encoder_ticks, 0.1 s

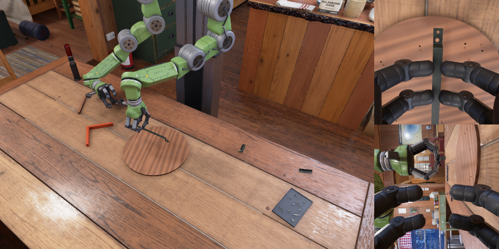R joints 38 -13 62 8 130 -140 108, 421 -172 876, 25 97 -2, 0 -2 -100, 26, tips 18 -21 131, 18 21 130, -18 21 130, -18 -21 131. L joints -19 -16 80 31 39 -117 62, 486 60 858, -1 0 -100, -100 -7 1, 5, tips 18 11 130, 18 -10 130, -18 -10 130, -18 10 130. Torso joints 738. Base. Camera 1108 758 1710, -61 -42 -68, -56 83 0
2481,1902,2756,2134,3526,456,3278,26,18,-21,131,18,21,130,-18,21,130,-18,-21,131,1835,1868,2954,2402,2493,718,2755,5,18,11,130,18,-10,130,-18,-10,130,-18,10,130,738,0,0,2048

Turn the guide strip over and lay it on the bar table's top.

2481,1895,2767,2134,3530,453,3284,26,18,-20,131,18,21,130,-18,21,130,-18,-21,131,1863,1895,2940,2390,2487,728,2838,2,18,10,129,18,-7,128,-18,-7,128,-18,8,128,735,0,0,2048
